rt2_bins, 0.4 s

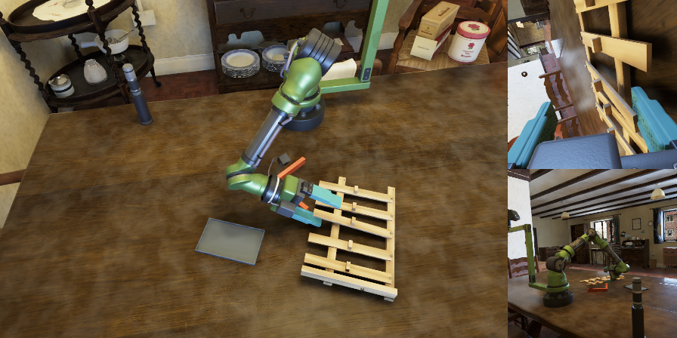R 438 -37 829, 33 87 -36, -14 -33 -93, 85. Camera 884 -242 1508, -66 6 -74, 14 99 -4

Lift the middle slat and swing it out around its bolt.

0 130 126 126 129 146 124 48
